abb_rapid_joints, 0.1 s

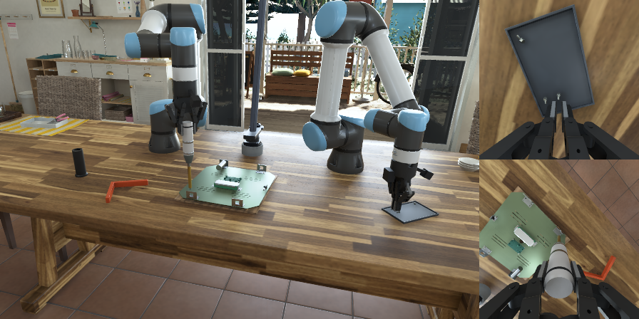R joints 21 8 94 102 90 -21, 517 -96 1022, 0 0 -100, 68 -73 0, 35. L joints -43 3 138 142 90 -112, 422 574 801, 0 0 -100, 94 35 0, 7. Camera 1522 347 1338, -90 -24 -37, -26 96 1
T_ROB_R: MoveAbsJ [21.5,8.2,93.9,102.1,89.9,-21.4], vmax, fine, tool0;
T_ROB_R: g_MoveTo 34.9;
T_ROB_L: MoveAbsJ [-42.8,3.3,138.0,141.5,90.0,-112.3], vmax, fine, tool0;
T_ROB_L: g_MoveTo 7.2;

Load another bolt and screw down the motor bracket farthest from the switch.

T_ROB_R: MoveAbsJ [21.3,8.2,94.9,103.2,89.8,-21.5], vmax, fine, tool0;
T_ROB_R: g_MoveTo 22.9;
T_ROB_L: MoveAbsJ [-43.0,4.3,138.7,143.3,90.1,-113.1], vmax, fine, tool0;
T_ROB_L: g_MoveTo 8.3;
